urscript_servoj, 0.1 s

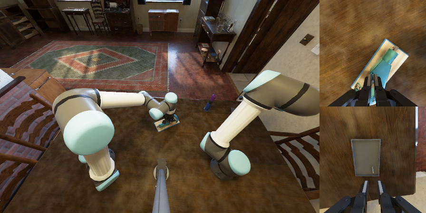R joints -43 24 104 132 99 61, 569 -756 82, -5 -16 -99, 97 -24 -1, 20. L joints 42 17 111 127 90 17, 366 -38 92, 1 0 -100, 43 90 0, 5. Camera -85 5 857, 61 4 -79, 6 -100 0
servoj([-0.7452, 0.4199, 1.8110, 2.3121, 1.7246, 1.0564]) # right
rq_move(195) # right
servoj([0.7349, 0.2932, 1.9302, 2.2227, 1.5695, 0.2901]) # left
rq_move(240) # left

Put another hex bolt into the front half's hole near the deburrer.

servoj([0.7356, 0.2982, 1.9376, 2.2392, 1.5705, 0.2905]) # left
rq_move(255) # left
